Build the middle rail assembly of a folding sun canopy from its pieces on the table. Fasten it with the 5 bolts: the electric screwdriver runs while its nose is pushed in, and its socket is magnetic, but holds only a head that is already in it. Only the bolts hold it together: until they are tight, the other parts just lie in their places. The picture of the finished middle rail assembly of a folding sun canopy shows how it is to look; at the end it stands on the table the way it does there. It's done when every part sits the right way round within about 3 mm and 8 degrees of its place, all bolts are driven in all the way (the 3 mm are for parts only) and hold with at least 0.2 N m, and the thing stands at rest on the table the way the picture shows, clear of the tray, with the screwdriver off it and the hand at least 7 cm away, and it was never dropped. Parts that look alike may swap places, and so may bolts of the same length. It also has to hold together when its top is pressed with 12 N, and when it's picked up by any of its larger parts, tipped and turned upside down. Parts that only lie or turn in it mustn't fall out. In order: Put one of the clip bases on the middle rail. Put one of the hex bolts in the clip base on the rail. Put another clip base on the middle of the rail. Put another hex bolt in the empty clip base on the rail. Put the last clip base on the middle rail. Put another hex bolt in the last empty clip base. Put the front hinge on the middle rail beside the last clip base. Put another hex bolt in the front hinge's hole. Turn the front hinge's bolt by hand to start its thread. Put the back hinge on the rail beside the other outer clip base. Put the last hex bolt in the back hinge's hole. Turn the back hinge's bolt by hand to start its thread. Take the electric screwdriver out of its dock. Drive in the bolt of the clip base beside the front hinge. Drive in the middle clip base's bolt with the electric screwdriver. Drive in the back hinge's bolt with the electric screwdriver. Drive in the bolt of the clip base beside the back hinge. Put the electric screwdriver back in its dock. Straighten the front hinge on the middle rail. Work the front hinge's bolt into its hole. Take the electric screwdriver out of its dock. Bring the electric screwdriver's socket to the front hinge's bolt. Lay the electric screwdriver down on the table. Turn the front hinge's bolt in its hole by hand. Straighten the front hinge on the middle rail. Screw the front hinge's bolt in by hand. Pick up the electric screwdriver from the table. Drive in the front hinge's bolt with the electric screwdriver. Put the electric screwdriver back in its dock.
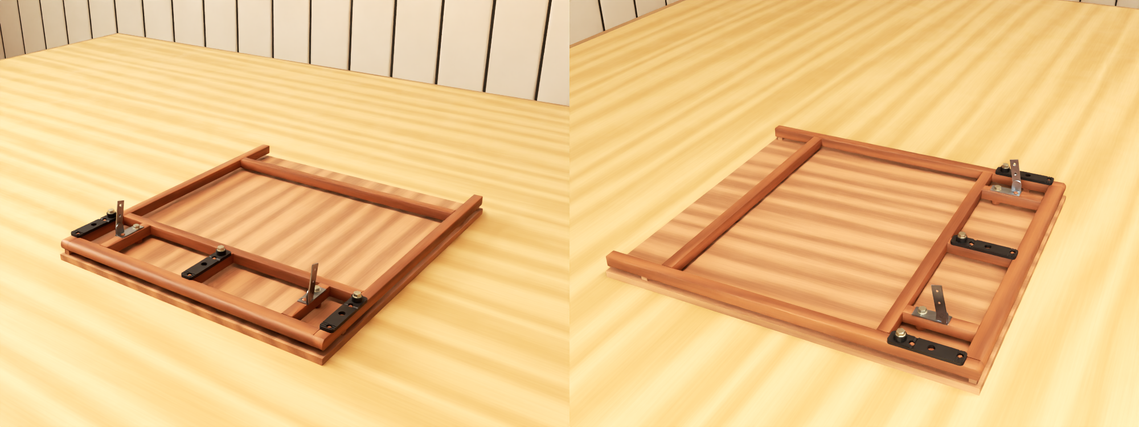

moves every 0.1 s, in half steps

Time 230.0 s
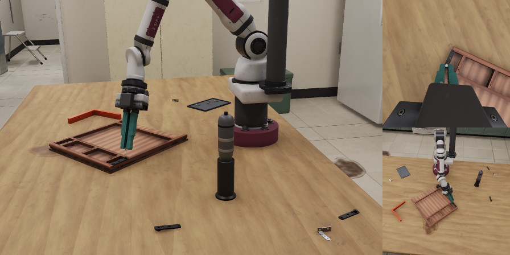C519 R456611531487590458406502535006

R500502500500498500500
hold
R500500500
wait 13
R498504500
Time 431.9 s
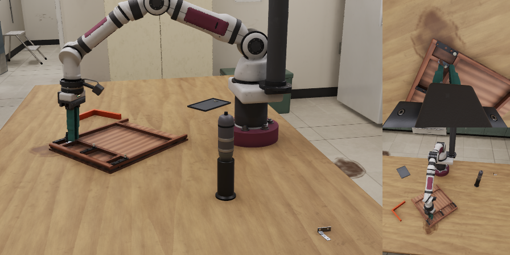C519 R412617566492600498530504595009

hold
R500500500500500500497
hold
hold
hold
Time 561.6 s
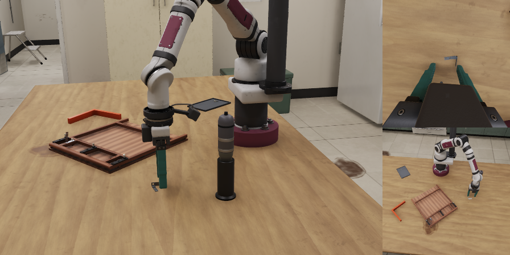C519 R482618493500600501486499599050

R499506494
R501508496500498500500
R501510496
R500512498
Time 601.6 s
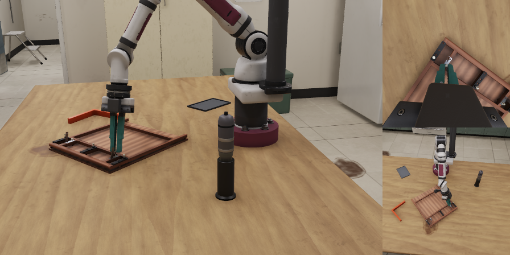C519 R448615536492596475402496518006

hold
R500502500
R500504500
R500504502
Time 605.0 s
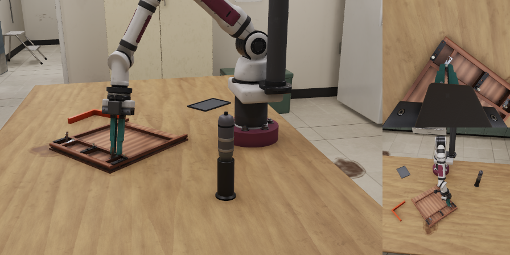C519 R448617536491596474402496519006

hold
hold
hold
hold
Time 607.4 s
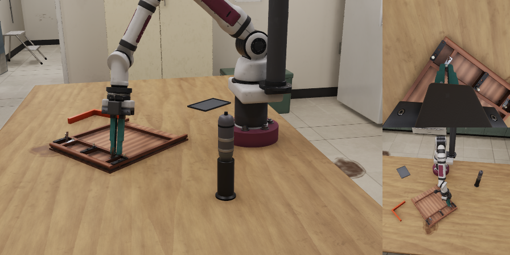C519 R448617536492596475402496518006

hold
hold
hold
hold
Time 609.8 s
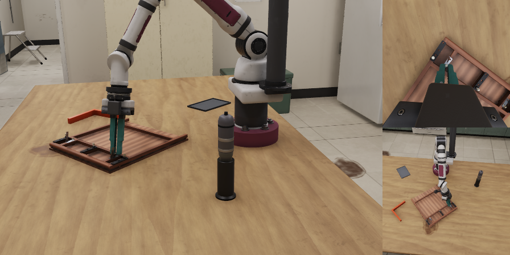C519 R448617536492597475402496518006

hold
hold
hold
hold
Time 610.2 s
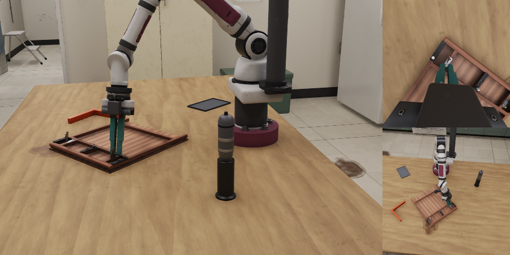C519 R448617536492597475402496518006

hold
hold
hold
hold
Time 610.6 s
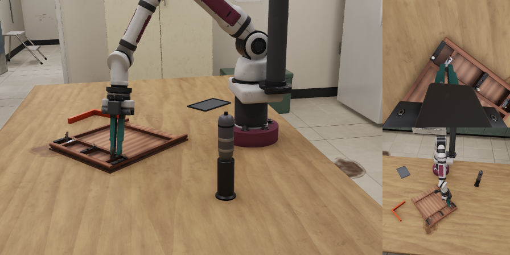C519 R448617536492597475402496518006

R500502500
R500502502
R498502500
hold
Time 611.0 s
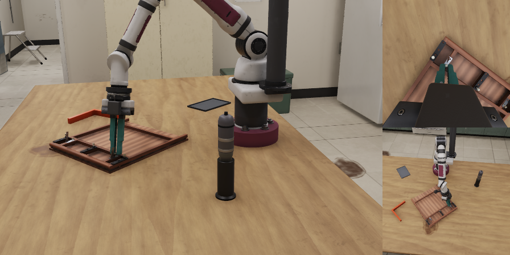C519 R448617536492597475402496518006

R499502496
hold
R501502496
R502502498
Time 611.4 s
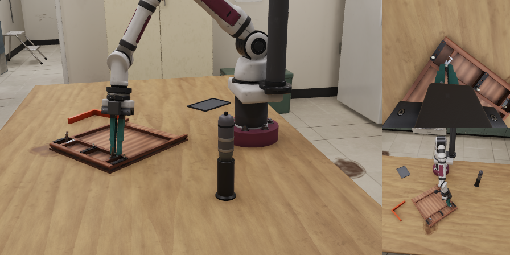C519 R448617536492597476402496518006

hold
R500502500
hold
hold
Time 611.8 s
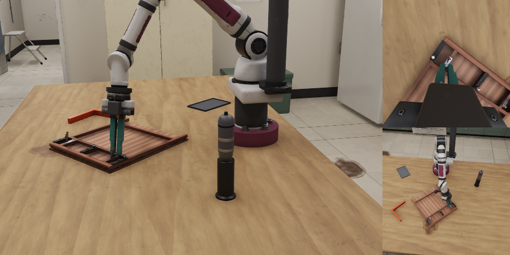C519 R448617536492597475402496518006

hold
hold
hold
hold
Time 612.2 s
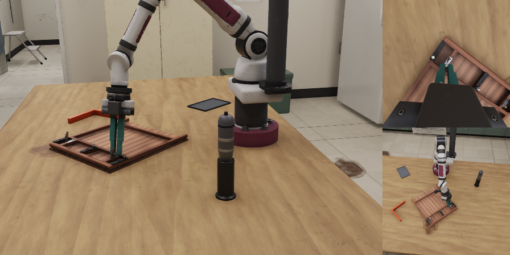C519 R448617536492597475402496518006

hold
hold
hold
hold
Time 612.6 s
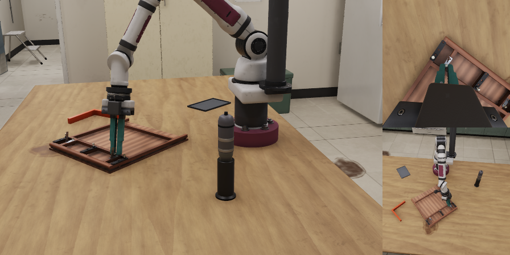C519 R448617536492597475402496518006

hold
hold
hold
hold
hold
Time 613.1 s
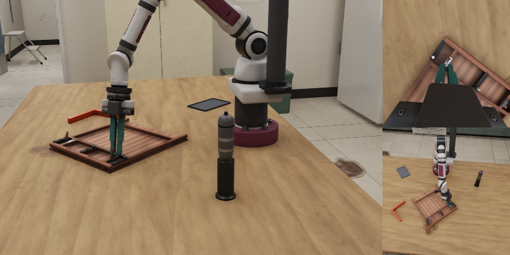C519 R448617536492597475402496518006

hold
hold
hold
hold
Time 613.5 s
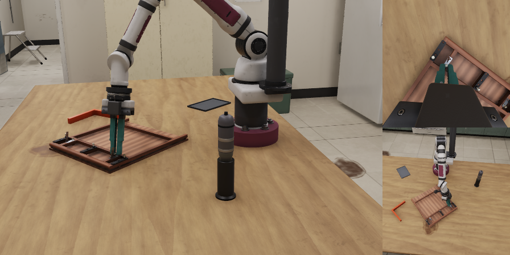C519 R448617536492597475402496518006

hold
hold
R500500498500500500507
hold
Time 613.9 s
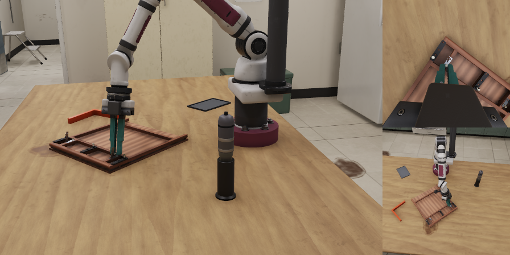C519 R448617536492597475402496518010

hold
hold
hold
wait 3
R500500502502500498500
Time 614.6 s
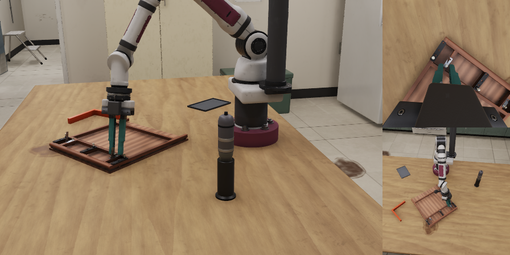C519 R448617536492597475402496518013

R500498500505500497500
R500498498507502495500
R500498498510502494500
R500500500512504494500
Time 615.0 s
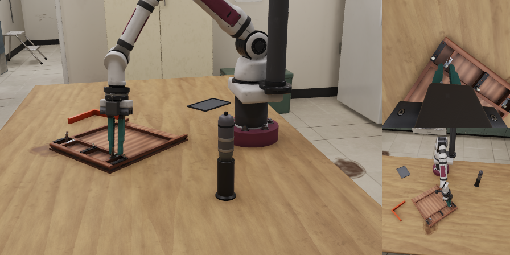C519 R448617536495598481402499519013

R502500500513504495500
R502500500515500495500
R500500500513484497500
R498500500510462500500
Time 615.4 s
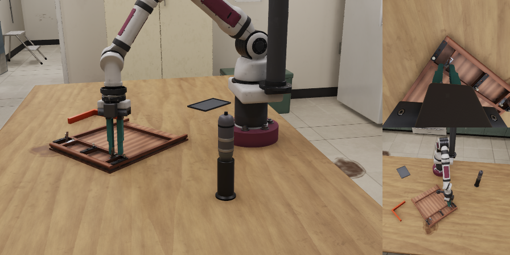C519 R448617536498600490401500513013

R496500499505438503500
R498500500503422507500
R498500500501426506500
R498500500501442506500
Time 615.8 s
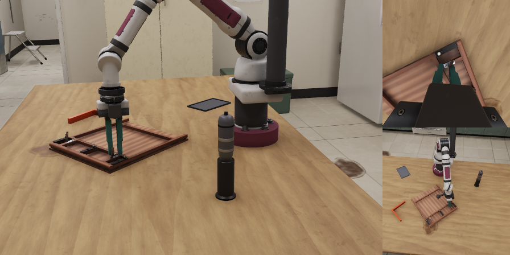C519 R448617536499600492407496463013

R498500500499466504500
hold
R500500500500498500500
hold
hold
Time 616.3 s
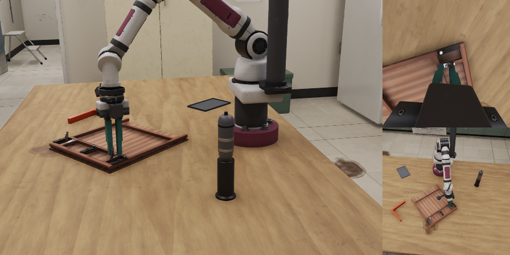C519 R448617536499600492411495454013

hold
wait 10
R500500500500500500497
R500500500500500500508
R500500500500500500497
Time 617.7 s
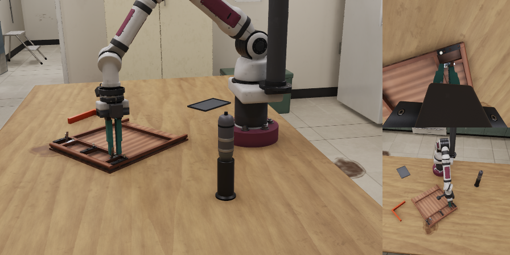C519 R448617536499600492411495454011

hold
hold
R500500500500500500497
R500502500
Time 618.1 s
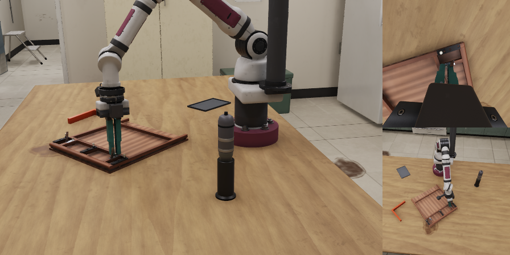C519 R448617536499600492411495454006

hold
R500504500500500500508
hold
hold
hold
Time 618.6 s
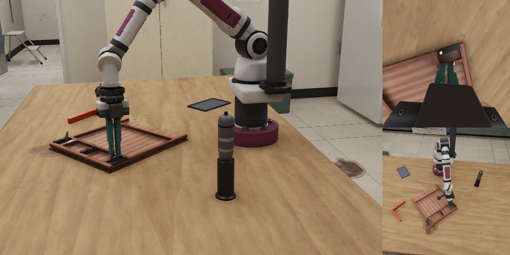C519 R448617536499600491411495454006

hold
hold
R502506500500520498500
R502504500499554494500
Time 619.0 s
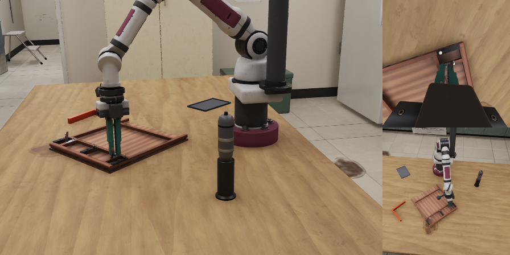C519 R448617536499600491409495458007

R504504501500578492500
R504504501500588492500
R504504499500590492500
R502502498500590492500
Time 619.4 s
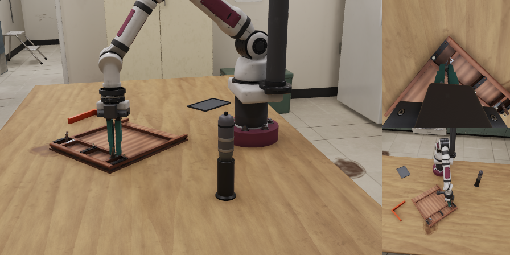C519 R448617536499600492401500517007

R502504498500590492500
R502504498500590492500
R502502498499570494500
R502502498499536496500
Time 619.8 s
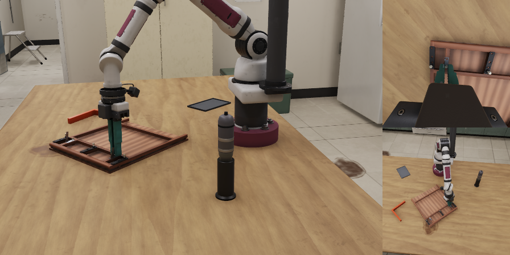C519 R449617535499600492428505569007

hold
hold
hold
hold
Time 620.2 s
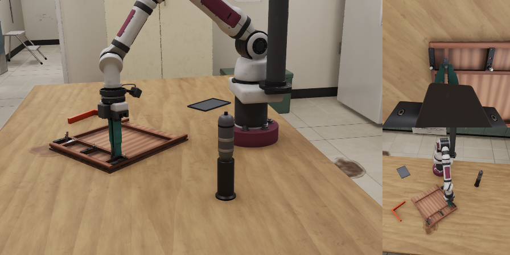C519 R449617535499600492431505572006

hold
hold
hold
hold
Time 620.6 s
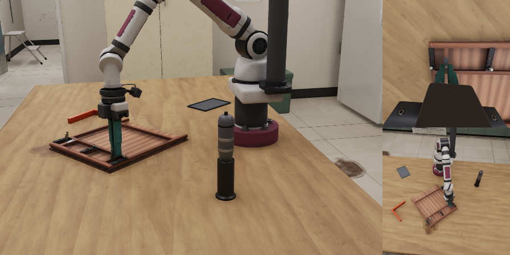C519 R449617535499600492431505572006

hold
R500502500500500500509
hold
hold
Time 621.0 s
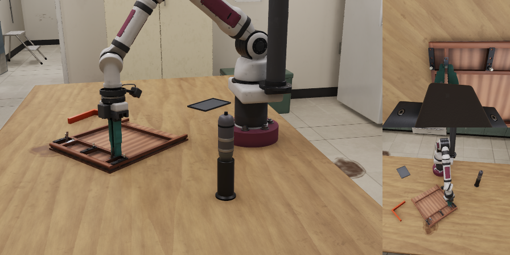C519 R449617535499600492431505572007

hold
R500502500500500500515
R500502500500500500507
R500500500500500500497
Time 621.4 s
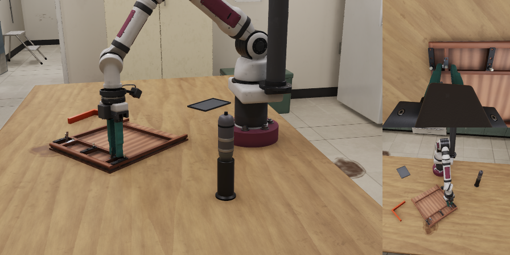C519 R449617535499600492431505572014

hold
hold
R502496502500500500497
R501494504500494500500
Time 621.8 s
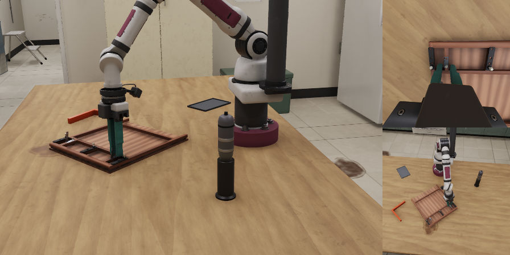C519 R449617535499600492431505572016

R499496504502466502500
R498498502501434506497
R498500502500416508500
R498500502500412508500
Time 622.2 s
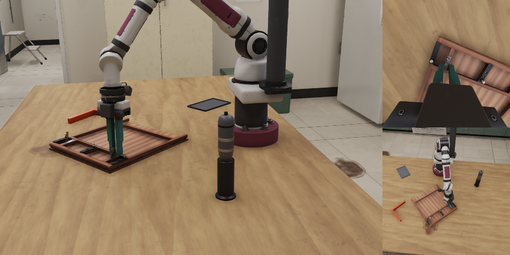C519 R449617536499600492406502533011

R498500500500412508500
R496500499500412508500
R496500499500412508500
R498500500501416506505
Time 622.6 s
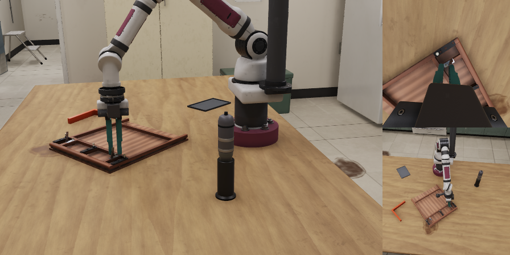C519 R448617536499600491404496471011

R498500500501444504500
hold
R500500500500496502497
hold
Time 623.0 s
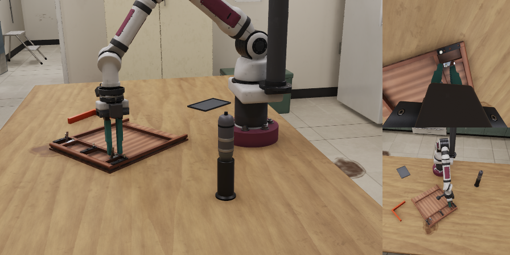C519 R448617536499600491411495455016

hold
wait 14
R500500500500500500497
R500500500500500500496
R500500500500500500508
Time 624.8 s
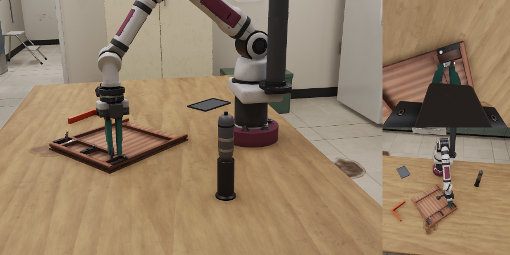C519 R447617536499600491411495455009

R500500500500500500497
hold
R500500500500500500497
hold
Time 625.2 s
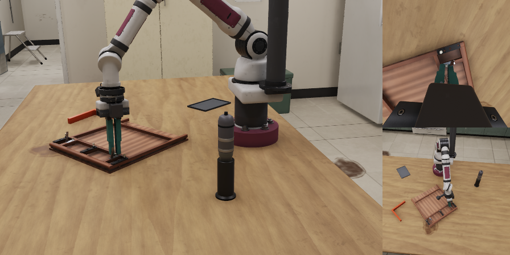C519 R448617536499600491411495455007

R500500500500500500497
R500502500
R500504500
hold
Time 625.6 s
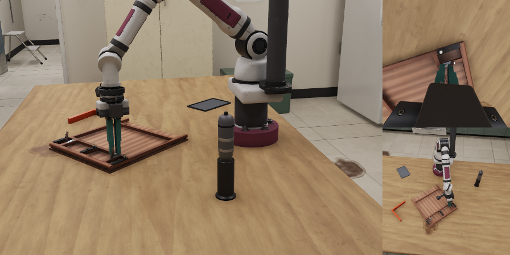C519 R447617536499600491411495455006

hold
hold
hold
R500506500
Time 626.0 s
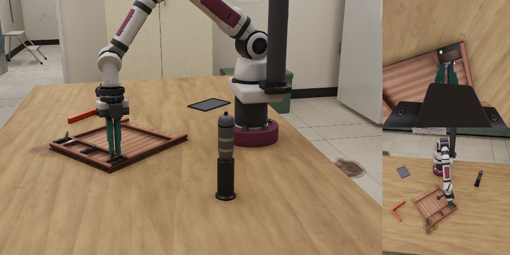C519 R447617536499600491411495455006

R502506500500526498500
R502504500501560494500
R502504500500582492500
R504504501500590492500
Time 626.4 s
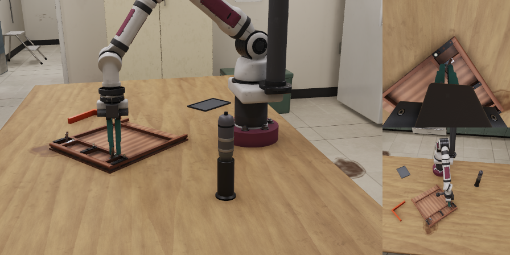C519 R448617536499600491400498496006

R504504499500590492500
R504504499500590492500
R504504499498590491500
R502504498498590491500
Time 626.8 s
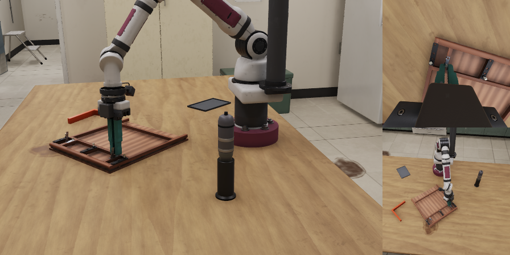C519 R449617536498600491418504557006

R502504498500566492500
hold
hold
hold
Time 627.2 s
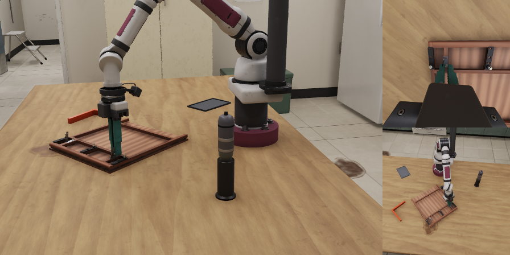C519 R449617536499600492431505573006

hold
hold
hold
hold
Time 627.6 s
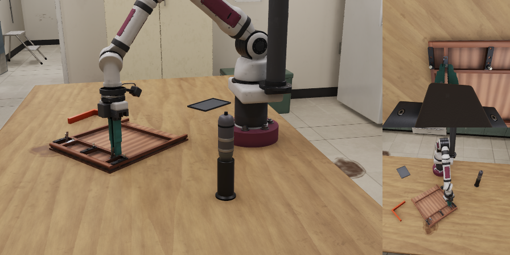C519 R449617536499600492431505573006

hold
hold
hold
hold
R500504498500502500500
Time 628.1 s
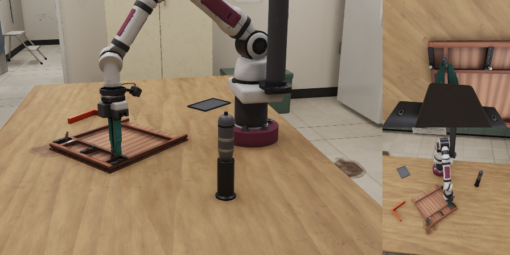C519 R449617536499600492431505573006

hold
hold
R500504500500500500507
hold
